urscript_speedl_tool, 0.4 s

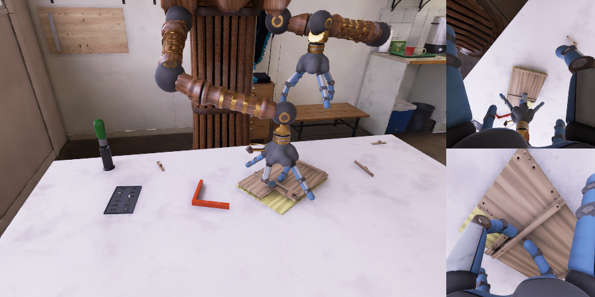R 212 604 834, 2 100 -1, 73 -1 69, 26, tips 0 -23 162, 146 0 158, 0 23 162, -146 0 157. L 354 342 1073, 0 100 0, 98 0 21, 189, tips 0 104 179, 146 0 158, 0 -105 179, -146 0 158. Base. Camera 629, 1 48 88, 100 -1 0

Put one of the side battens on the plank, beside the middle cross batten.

speedl(in_tool([-0.005, -0.001, -0.064, 0.00, 0.00, 0.00]), a=5) # right
rq_move(221) # right
set_thumb([0.000, 0.000, 0.000]) # right
set_index([0.000, 0.000, 0.000]) # right
set_middle([0.000, 0.000, 0.000]) # right
set_ring([0.000, 0.000, 0.000]) # right
speedl(in_tool([0.017, 0.147, 0.065, -0.01, -0.02, -0.54]), a=5) # left
rq_move(48) # left
set_thumb([0.000, -0.018, 0.001]) # left
set_index([0.000, 0.000, 0.000]) # left
set_middle([0.000, 0.038, 0.001]) # left
set_ring([0.000, 0.000, 0.000]) # left
set_base([0.000, 0.000, 0.000])
